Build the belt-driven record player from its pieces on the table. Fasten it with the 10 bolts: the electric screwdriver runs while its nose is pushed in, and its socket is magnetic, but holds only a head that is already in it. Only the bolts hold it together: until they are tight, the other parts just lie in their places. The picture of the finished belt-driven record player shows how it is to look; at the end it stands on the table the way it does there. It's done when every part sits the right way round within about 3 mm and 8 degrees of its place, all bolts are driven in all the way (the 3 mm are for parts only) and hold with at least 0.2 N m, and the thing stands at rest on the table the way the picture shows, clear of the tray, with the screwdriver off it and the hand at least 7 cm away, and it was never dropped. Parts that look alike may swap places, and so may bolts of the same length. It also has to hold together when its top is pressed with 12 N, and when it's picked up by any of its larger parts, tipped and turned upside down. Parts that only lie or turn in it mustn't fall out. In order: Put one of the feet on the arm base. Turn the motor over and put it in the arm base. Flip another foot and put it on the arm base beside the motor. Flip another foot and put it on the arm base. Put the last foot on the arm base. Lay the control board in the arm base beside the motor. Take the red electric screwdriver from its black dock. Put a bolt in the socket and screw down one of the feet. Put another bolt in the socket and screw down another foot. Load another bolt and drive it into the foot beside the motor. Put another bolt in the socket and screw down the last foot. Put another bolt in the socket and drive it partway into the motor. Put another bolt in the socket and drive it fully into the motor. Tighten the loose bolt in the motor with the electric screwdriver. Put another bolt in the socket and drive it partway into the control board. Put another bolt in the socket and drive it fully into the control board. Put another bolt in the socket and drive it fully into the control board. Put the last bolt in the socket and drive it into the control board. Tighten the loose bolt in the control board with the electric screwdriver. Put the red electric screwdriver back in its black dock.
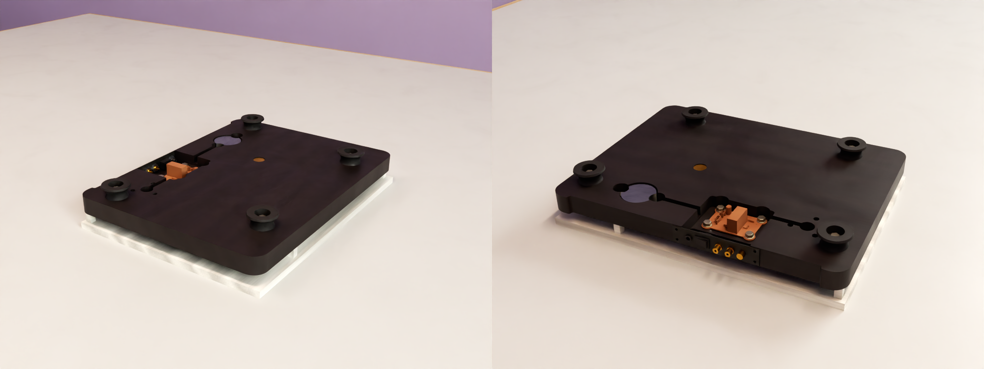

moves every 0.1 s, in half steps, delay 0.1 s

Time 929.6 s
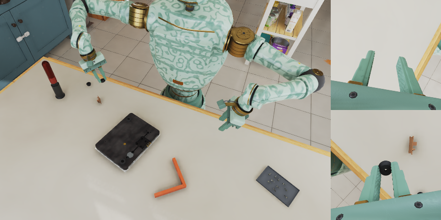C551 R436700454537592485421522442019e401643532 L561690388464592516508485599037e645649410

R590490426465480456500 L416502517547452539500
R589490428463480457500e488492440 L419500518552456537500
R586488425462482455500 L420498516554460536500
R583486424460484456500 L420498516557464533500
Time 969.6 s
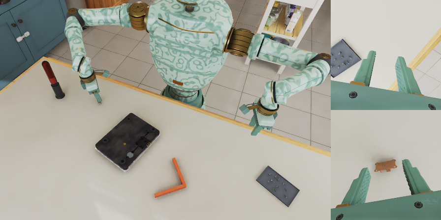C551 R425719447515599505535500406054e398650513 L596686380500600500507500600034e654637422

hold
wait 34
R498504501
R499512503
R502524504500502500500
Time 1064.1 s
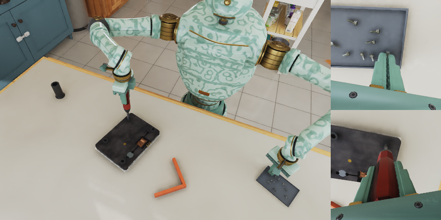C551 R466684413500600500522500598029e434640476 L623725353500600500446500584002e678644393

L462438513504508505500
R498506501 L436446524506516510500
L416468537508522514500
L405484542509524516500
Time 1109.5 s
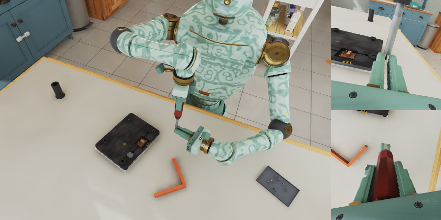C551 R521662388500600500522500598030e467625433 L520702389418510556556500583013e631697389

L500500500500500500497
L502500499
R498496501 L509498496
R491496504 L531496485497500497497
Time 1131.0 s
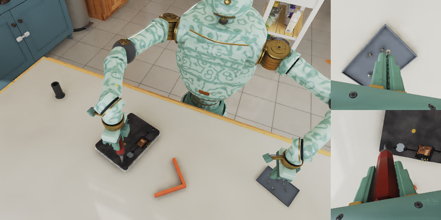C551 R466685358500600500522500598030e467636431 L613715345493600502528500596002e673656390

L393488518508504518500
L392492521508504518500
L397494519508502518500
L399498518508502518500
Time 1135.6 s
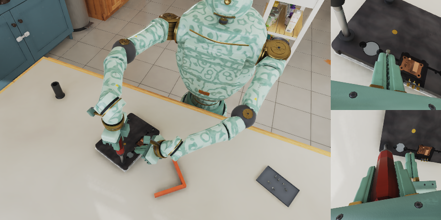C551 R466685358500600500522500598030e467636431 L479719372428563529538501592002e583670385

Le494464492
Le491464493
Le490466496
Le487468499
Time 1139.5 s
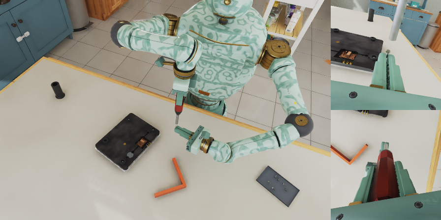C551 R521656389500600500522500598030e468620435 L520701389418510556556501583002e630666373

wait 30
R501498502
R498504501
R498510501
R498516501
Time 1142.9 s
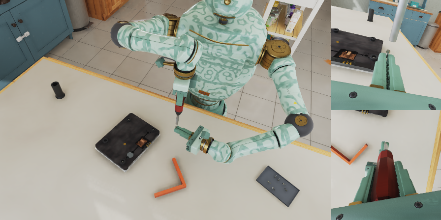C551 R520657389500600500522500598030e467621435 L520701389418510556557501582002e630666373

R499518503
R501516502
R500510500 L501498502
R500508500
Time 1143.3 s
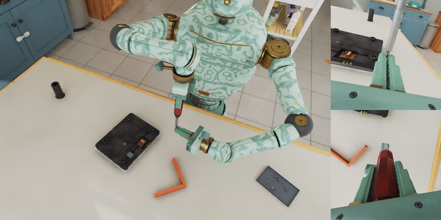C551 R520661389500600500522500598030e467623434 L520702389418511556556501583002e630666373

R501510502 L501494502
R501512502
R500512500
R500510500
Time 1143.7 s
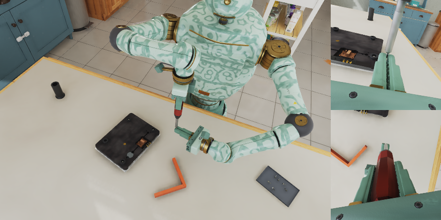C551 R520663389501600500522500598030e466624434 L520702389418511556556501583002e630666373

R501508502
R501506502
L501494502501500502509
R501502502
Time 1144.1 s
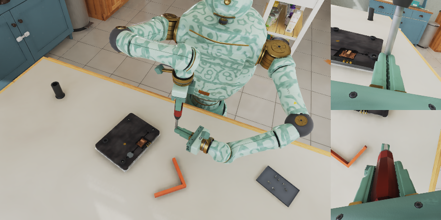C551 R520663389500600500522499598028e466625434 L520702389418511556557501582003e630666373

R501500502500500500490 L501494502501500502509
R498498501500500500490
R500496500498500501490
R500496500498500501490
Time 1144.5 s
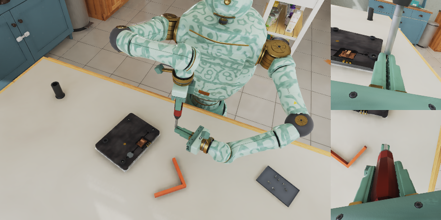C551 R520662389500600501521499598029e466624434 L520701389418511556557501582003e630666373

hold
R501500502
hold
hold
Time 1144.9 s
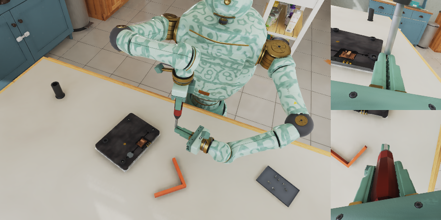C551 R520662389500600501521499598029e466624434 L520701389418511556557501582002e630666373

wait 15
R500498500
hold
hold
R501496502
L501498502500500500515
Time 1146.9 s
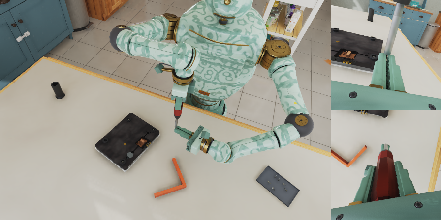C551 R520662389500600501521499598029e466624434 L520701389418510556557501582002e630666373

L501498502500500500506
hold
hold
hold
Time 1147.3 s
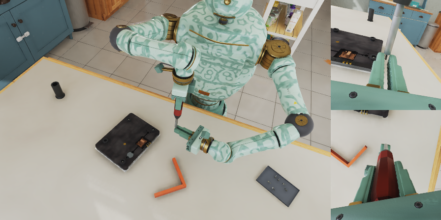C551 R520662389500600500521500598029e466624434 L520701389418510556556501583007e630666373

L502500499
R496496502 L513500495
R485496506 L531498485497500499500
R465500510 L551498472492500492500
R442504511 L573502461486500482500e549444497
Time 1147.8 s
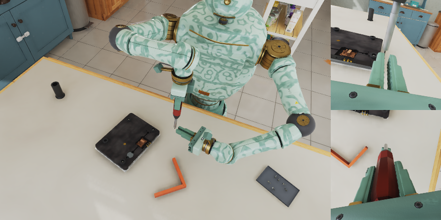C551 R518662389500600500521500598029e464624436 L525701386418512556556501583007e635663373

R423508508 L588508457480500472500
R416508500 L596512454475502465500
R414510492 L599514452473502461500
R416510489 L602514453473502461500
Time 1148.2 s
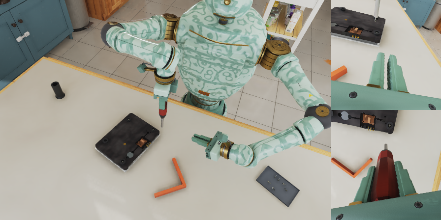C551 R499665389500600500521500598029e454626445 L546704375425542551557502582007e647648374

R416512489 L605514455472502459500
R417510489 L603514457471502460500e544454523
R417508489 L605514455471502460500e547474524
R417510489 L606512452472502459500e542486524
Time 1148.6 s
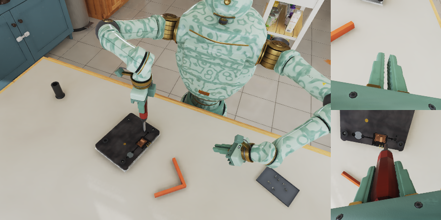C551 R482668387500600500521500598029e449627451 L566706367438567541558503581007e657638379

R415516488 L605510450472502459500e538490523
R415516488e486514514 L605506450472502459500e533488521
R416518491 L606510454472502459500e529492518
R416518489 L606514452472502459500e527498519
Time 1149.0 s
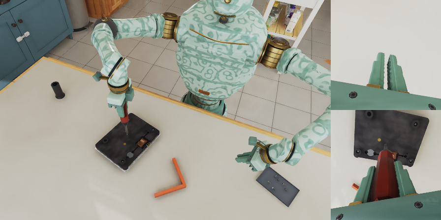C551 R464672385501600500521500598029e446630454 L589708356461588526560503580007e665636384

R418514491 L608516453472502459500e525502518
R429520495 L609518455472502459500e521504515
R444526495 L597528458476502462500e517516510
R467520494 L577540462481502471500
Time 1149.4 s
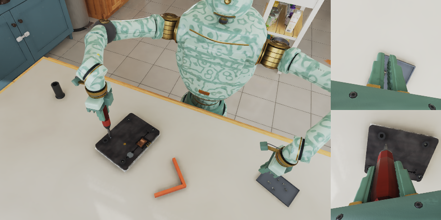C551 R446678382501600500521500598029e445632454 L613713345491599505562501579007e671638388

R488510498 L557542474488502481500
R499502503 L530534488
L509524496
L500512500
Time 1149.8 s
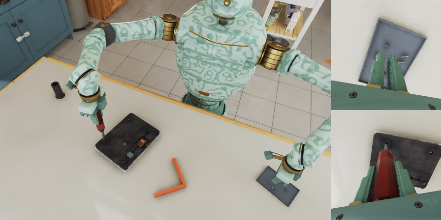C551 R444679382500600500521500598029e445633454 L621721341499600501562500578007e671640387

R501498502 L500504500
hold
hold
hold
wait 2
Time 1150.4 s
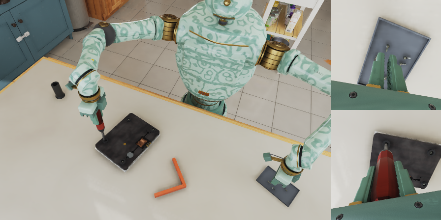C551 R444680382500600500521500598029e445633454 L621722341499600500562500578007e670641387

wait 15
R502498504
hold
R502500504
R503502503
R503504503
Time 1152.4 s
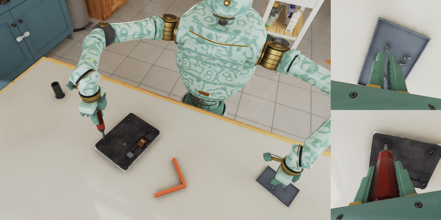C551 R444680383500600500521500598029e444634455 L621722341499600500562500578007e670641387

R501502502
R500502500
R501496502
hold
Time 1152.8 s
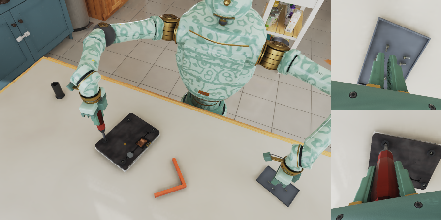C551 R444681383500600500521500598029e444634455 L621722341499600500562500578007e670641387

hold
hold
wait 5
R500496500
hold
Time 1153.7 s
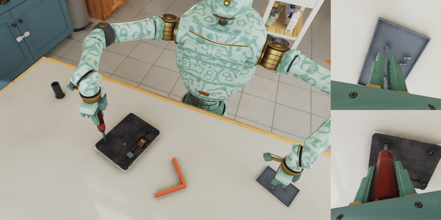C551 R444681383500600500521500598029e444634455 L621722341499600500562500578007e670641387

R500498500
R498498501
hold
R501498502
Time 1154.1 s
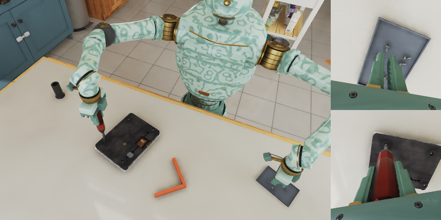C551 R444681382500600500521500598029e444634454 L621722341499600500562500578007e670641387

hold
hold
R501496502
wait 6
R503498501
hold
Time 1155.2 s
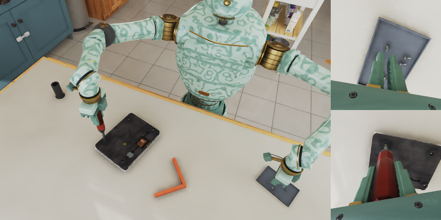C551 R444681383500600500521500598029e444634455 L621722341499600500562500578007e670641387

R501500502
R501502502
R500504500
R500502500
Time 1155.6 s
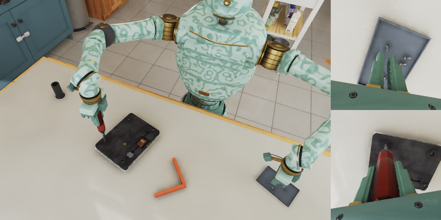C551 R444682382500600500521500598029e444635455 L621722341499600500562500578007e670641387

R500502500
R501496502
hold
hold
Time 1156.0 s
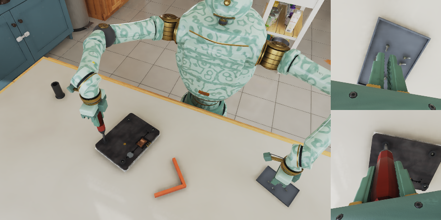C551 R444683382500600500521500598029e444635455 L621722341499600500562500578007e670641387

hold
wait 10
R503500501
R503504501
R501506502
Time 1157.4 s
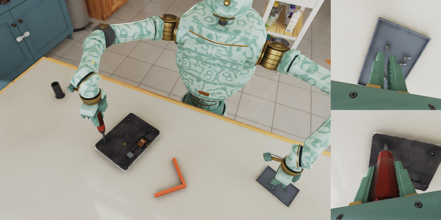C551 R444683382500600500521500598029e444635454 L621722341499600500562500578007e670641387

hold
hold
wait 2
R501506502
R501508502
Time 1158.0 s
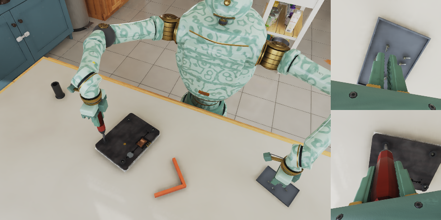C551 R444683382500600500521500598029e444635455 L621722341499600500562500578007e670641387

L500506500
L499514503
R500508500 L498520501
L500524500
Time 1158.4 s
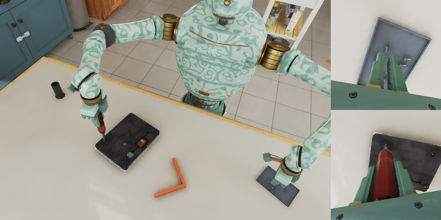C551 R444683382500600500521500598029e444635455 L621724341499600500562500578007e670642386

L500520500
L500514500
R501508502 L500506500
L501502502
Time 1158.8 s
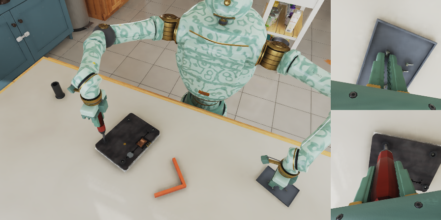C551 R444684382499600500521500598029e444635454 L621728341499600500562500578007e669643386

hold
R500508500
L500500500500498500497
hold
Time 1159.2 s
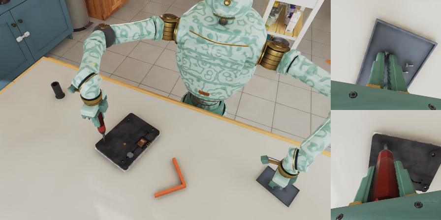C551 R444684382499600500521500598029e444636454 L621728341499600500562500579002e669643386

L500500500500500500500
R501508502
hold
L498498501
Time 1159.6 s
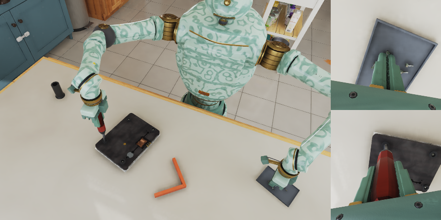C551 R444684382499600500521500598029e444636455 L621728341499600500562500579002e669643386

R500508500
hold
hold
hold
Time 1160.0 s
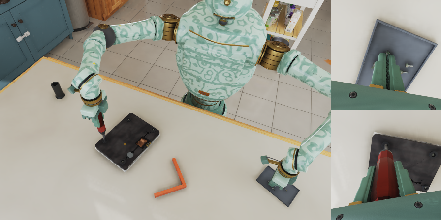C551 R444684382499600500521500598029e444636454 L621728341499600500562500579002e669643386

R501508502
hold
R500508500
R500508500
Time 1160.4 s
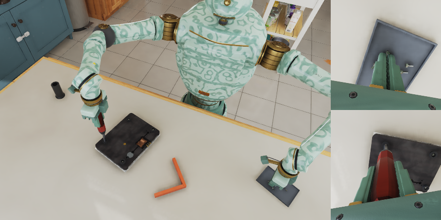C551 R444684382499600500521500598029e444636455 L621728341499600500562500579002e669643386

hold
hold
hold
hold
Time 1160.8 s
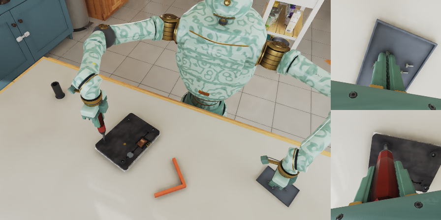C551 R444684382499600500521500598029e444636454 L621728341499600500562500579002e669643386

R501508502
L500488500
R500508500 L498472501
R500508500 L484452504501500502500
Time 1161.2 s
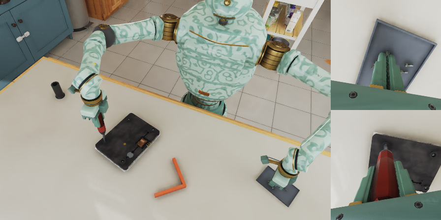C551 R444684382500600500521500598029e444636455 L621725341499600500562500579002e670642386

L464436513503500503500
L437442522506500508500
L413460530509500511500
R500510500 L399480533511498515500
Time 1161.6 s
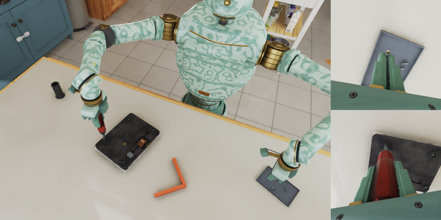C551 R444684382499600500521500598029e444636455 L611715345494600503562501579002e667638385

L391490534511498517500e453496470
L390496537511498517500
L392498536511500517500
L392500538511500517500
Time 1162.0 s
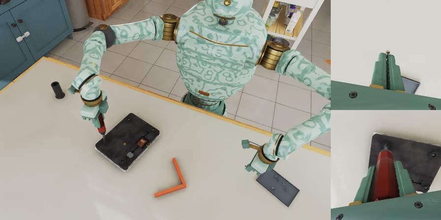C551 R444685382499600500521500598029e444636454 L587713352484598511561501579002e656639378

L392498538511498517500
L392498538511498517500
L392500538511498517500
L392500536511498517500
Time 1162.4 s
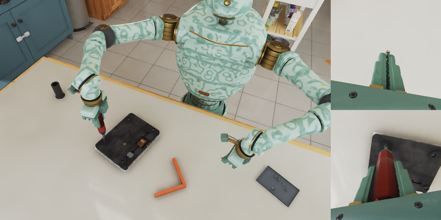C551 R444685382500600500521500598029e444636454 L561712362471594520560501580002e644643373

L392500536511498517500
L392500536511498517500e432522487
L392500536509498518500
L394498537509498518500
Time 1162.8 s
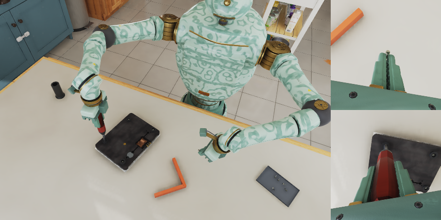C551 R444685382500600500521500598029e444636454 L541712369462589527559501581002e629648370

L395496539512498519500
L394496537512498519500
L394496537511498517500
L395498535511500517500
